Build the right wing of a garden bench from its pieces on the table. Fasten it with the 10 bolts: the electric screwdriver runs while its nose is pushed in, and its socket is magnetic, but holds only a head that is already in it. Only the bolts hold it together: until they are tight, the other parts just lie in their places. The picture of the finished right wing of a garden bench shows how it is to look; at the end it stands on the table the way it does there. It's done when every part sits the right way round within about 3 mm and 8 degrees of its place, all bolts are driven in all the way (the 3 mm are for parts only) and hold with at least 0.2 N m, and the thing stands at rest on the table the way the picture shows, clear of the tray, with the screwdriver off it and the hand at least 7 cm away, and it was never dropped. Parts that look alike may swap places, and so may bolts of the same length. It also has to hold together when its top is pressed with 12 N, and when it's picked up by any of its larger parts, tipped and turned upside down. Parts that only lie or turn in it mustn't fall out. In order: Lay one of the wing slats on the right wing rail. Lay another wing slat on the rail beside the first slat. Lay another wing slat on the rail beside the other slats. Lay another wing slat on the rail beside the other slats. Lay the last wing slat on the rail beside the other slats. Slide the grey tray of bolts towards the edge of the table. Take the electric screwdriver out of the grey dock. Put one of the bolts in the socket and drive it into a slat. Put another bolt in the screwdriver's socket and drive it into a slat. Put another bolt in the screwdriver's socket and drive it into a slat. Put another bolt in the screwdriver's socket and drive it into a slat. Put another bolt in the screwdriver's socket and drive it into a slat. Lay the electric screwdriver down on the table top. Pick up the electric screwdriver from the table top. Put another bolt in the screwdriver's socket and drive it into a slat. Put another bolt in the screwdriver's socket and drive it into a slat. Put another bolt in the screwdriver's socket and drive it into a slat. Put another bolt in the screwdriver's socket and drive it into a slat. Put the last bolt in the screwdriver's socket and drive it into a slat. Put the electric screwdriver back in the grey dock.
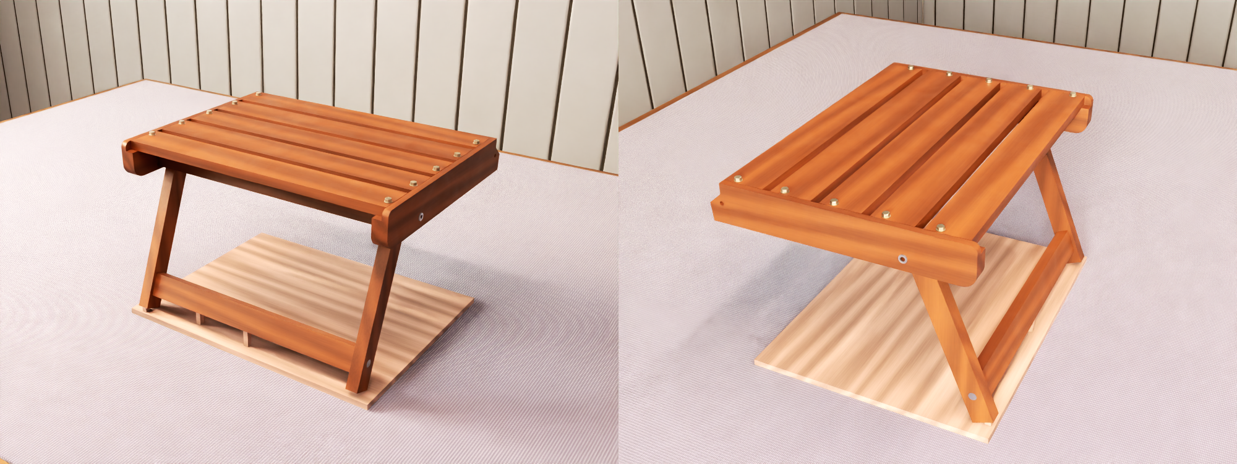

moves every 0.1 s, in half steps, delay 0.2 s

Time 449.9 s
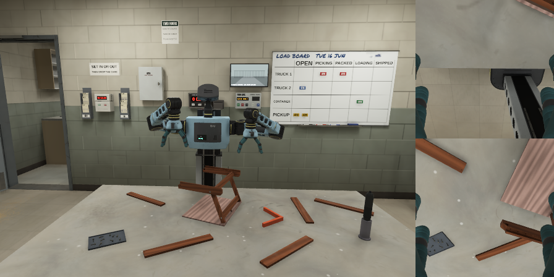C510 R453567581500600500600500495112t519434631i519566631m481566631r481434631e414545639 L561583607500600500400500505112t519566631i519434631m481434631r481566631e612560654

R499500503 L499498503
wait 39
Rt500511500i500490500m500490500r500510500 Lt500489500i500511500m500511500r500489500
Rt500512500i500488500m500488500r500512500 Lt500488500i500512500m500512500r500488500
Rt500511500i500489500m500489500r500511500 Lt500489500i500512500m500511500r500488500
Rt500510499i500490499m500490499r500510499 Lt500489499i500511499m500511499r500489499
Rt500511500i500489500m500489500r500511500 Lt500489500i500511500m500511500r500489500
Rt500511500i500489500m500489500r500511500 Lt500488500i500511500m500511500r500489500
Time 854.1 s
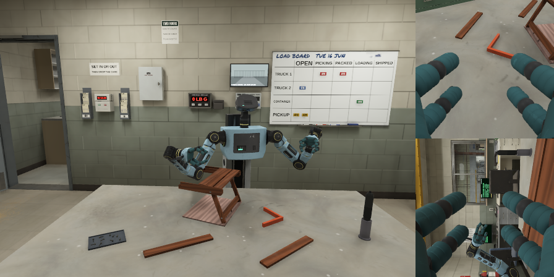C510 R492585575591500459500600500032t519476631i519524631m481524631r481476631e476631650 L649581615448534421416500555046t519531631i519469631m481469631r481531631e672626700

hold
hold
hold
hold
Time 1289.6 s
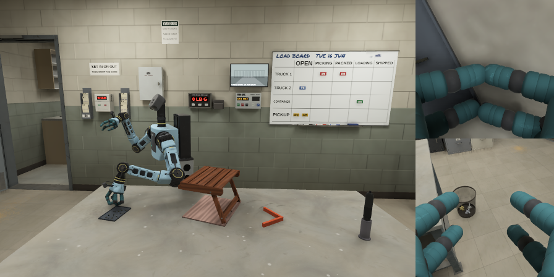C510 R296565729464534413408500539045t518469631i519531631m481531631r481469631e342617792 L365654569476593471426501567000t519506609i519494609m481488611r481502606e451623599

L482506544503498501500
L482506544
L481506547501498502500
L481506547
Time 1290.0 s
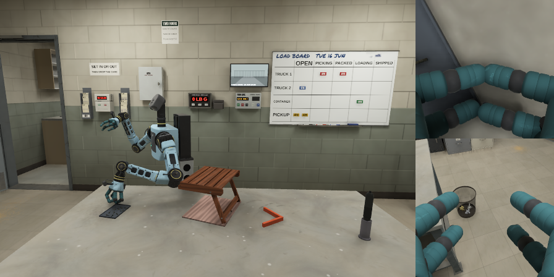C510 R296565729464534413408500539045t518469631i519531631m481531631r481469631e341618792 L362654575476593472425501567000t519506609i519494609m481488611r481502606e448624599

L481506547501498502500
L481506547
L482506546501496502500
L482506546
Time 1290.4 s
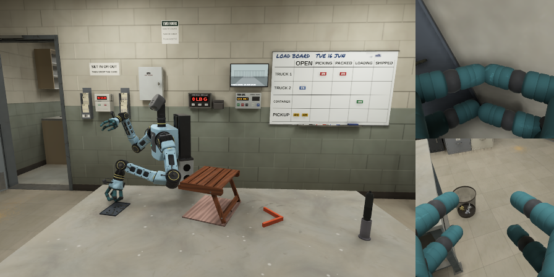C510 R296565729464534413408500539045t518469631i519531631m481531631r481469631e342618792 L359654582476593471425501566000t519506609i519494609m481488611r481502606e445626600

L482506546
L482506544e479510507
L483506542
L484506539
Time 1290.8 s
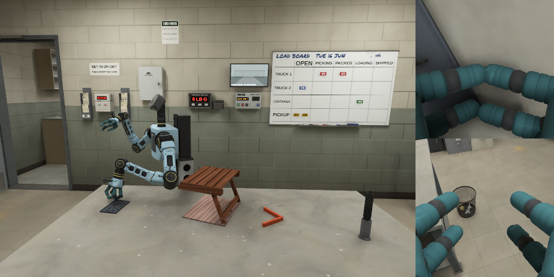C510 R296565729464534413408500539045t518469631i519531631m481531631r481469631e342617792 L357654588476593471424501565000t519506609i519494609m481488611r481502606e442628601

L485506537
L487506531
L488506529
L489506526
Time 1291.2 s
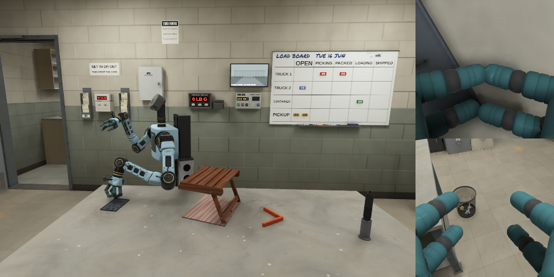C510 R296565729464534413408500539045t518469631i519531631m481531631r481469631e342618792 L354654593476593471424501565000t519506609i519494609m481488611r481502606e439629602

L491506525
L492506523501498502500
L494506518
L495506515
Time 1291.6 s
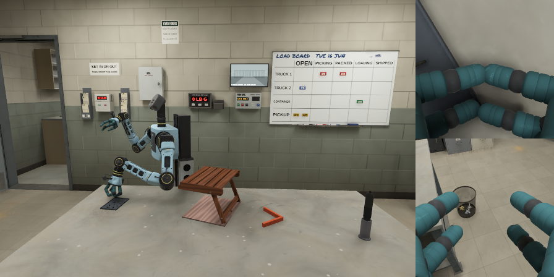C510 R296565729464534413408500539045t518469631i519531631m481531631r481469631e342618792 L353654596476593471424501565000t519506609i519494609m481488610r481502606e437630602

hold
Lt500497498i500505497m500511495r500499500
Lm500512494
Lt500496497i500506496m500512493r500498499
Lm500513493
Li500507495m500513492r500497498
Lt500495497m500514492
Lt500495496i500508494m500515491r500497497
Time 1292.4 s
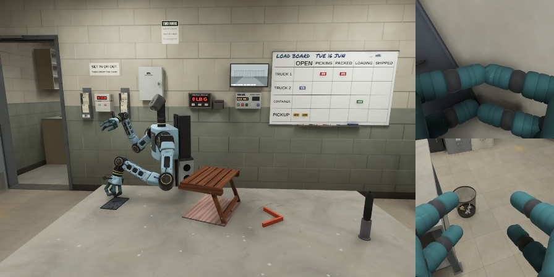C510 R296565729464534413408500539045t518469631i519531631m481531631r481469631e342618792 L353654597476593471424501565000t519505608i519494609m481488611r481500605e436630603

Li500507495m500514492r500498499
L498504512t500499498i500503497m500509494r500503501
Lt500504500i500497499m500504497r500509503
Lt500506501i500495501m500501499r500511504
Li500495501m500502498
Lm500504498
Lm500506497
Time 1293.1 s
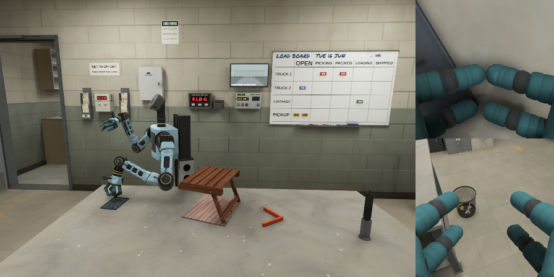C510 R296565730464534413408500539045t518469631i519531631m481531631r481469631e342618792 L352654597476593471424501565003t519510609i519491609m481485611r481509608e436630603

Lm500507497
Lm500508496
Lm500508496
Lm500509496
hold
L501502508m500510495
L501500508m500510495
L501496508m500510494
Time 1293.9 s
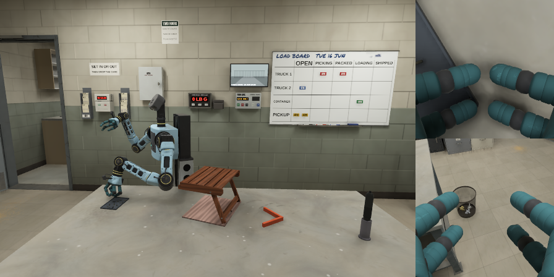C510 R296565729464534413408500539045t518469631i519531631m481531631r481469631e342618792 L352654597476593471424500565006t519511609i519489609m481486610r481511609e436630603

L501486508m500511494
L501472508
L500452506
L501436502m500497501e468488485
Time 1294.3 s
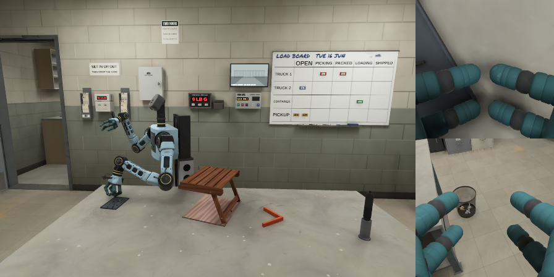C510 R296565730464534413408500539045t518469631i519531631m481531631r481469631e342617792 L352652598476593471424500565006t519511609i519489609m481494607r481511609e435630603

L500428500m500494503
L502430499m500493504e464478476
L502442499e472472470
L502460499e484468468
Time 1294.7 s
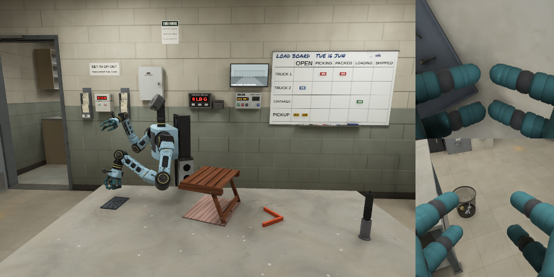C510 R296565730464534413408500539045t518469631i519531631m481531631r481469631e342618792 L352641599475593471424500565006t519511609i519489609m481491608r481511609e430628600

L502478499
hold
hold
hold
